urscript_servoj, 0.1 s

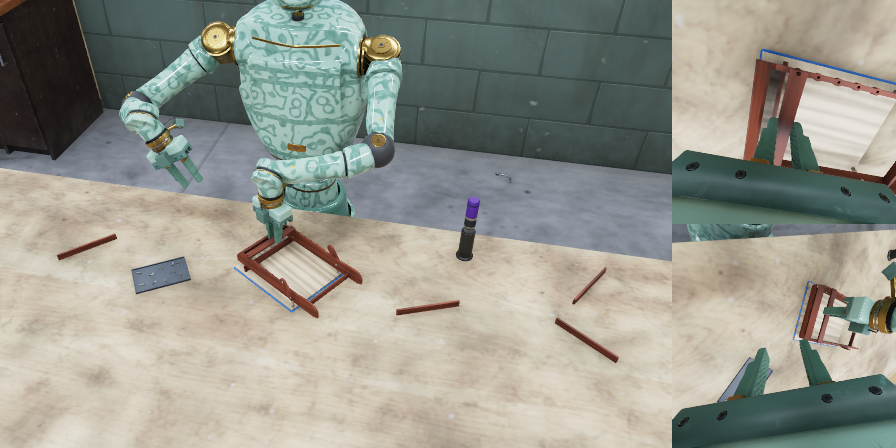R joints 51 48 -33 108 126 -116 84, 463 -210 214, 0 50 -87, 0 87 50, 41. L joints 75 13 -84 81 101 -105 70, 490 27 78, 0 0 -100, 52 85 0, 18. Torso joints 313. Base. Camera 1710 480 1214, -74 -17 -65, -22 98 0
servoj([0.8869, 0.8291, -0.5699, 1.8830, 2.2046, -2.0208, 1.4606]) # right
rq_move(161) # right
servoj([1.3044, 0.2237, -1.4661, 1.4211, 1.7584, -1.8392, 1.2204]) # left
rq_move(213) # left
set_torso([0.313])
set_base([0.000, 0.000, 0.0000])

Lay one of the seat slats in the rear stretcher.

servoj([0.8871, 0.8287, -0.5701, 1.8818, 2.2048, -2.0210, 1.4600]) # right
servoj([1.2977, 0.2212, -1.4675, 1.4158, 1.7488, -1.8323, 1.2156]) # left
rq_move(225) # left
